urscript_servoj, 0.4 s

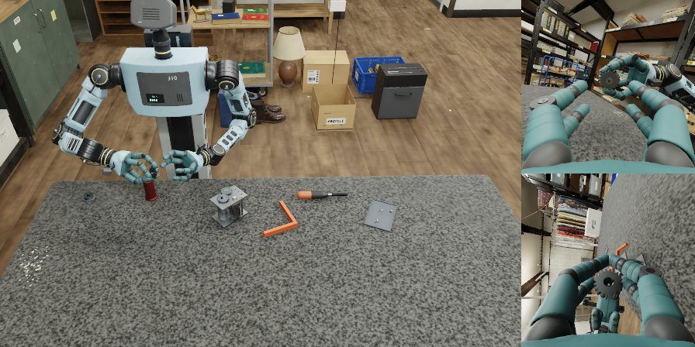R joints 28 37 -32 113 91 -48 127, 489 -9 241, 29 92 -25, 16 -30 -94, 0, tips 19 -4 129, 19 6 130, -19 26 131, -19 -26 131. L joints -27 14 -17 127 126 -21 -10, 420 48 211, 73 -62 29, -68 -67 28, 53, tips 19 34 131, 19 -35 131, -19 -35 131, -19 35 131. Torso joints 660. Base. Camera 1596 346 1146, -77 1 -63, 2 100 0
servoj([0.4860, 0.6495, -0.5561, 1.9739, 1.5822, -0.8295, 2.2141]) # right
rq_move(255) # right
set_thumb([0.019, -0.004, 0.129]) # right
set_index([0.019, 0.006, 0.130]) # right
set_middle([-0.019, 0.026, 0.131]) # right
set_ring([-0.019, -0.026, 0.131]) # right
servoj([-0.4650, 0.2501, -0.2884, 2.2141, 2.1909, -0.3623, -0.1694]) # left
rq_move(134) # left
set_thumb([0.019, 0.034, 0.131]) # left
set_index([0.019, -0.035, 0.131]) # left
set_middle([-0.019, -0.035, 0.131]) # left
set_ring([-0.019, 0.035, 0.131]) # left
set_torso([0.660])
set_base([0.000, 0.000, 0.0000])

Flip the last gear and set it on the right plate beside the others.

servoj([0.4859, 0.6536, -0.5576, 1.9765, 1.5834, -0.8248, 2.2148]) # right
set_thumb([0.019, 0.017, 0.116]) # right
set_index([0.019, -0.026, 0.107]) # right
set_middle([-0.019, -0.011, 0.113]) # right
set_ring([-0.019, 0.010, 0.114]) # right
servoj([-0.3905, 0.2238, -0.3416, 2.1830, 2.1586, -0.3089, -0.1599]) # left
rq_move(135) # left
set_thumb([0.019, 0.035, 0.131]) # left
set_index([0.019, -0.034, 0.131]) # left
set_middle([-0.019, -0.034, 0.131]) # left
set_ring([-0.019, 0.034, 0.131]) # left
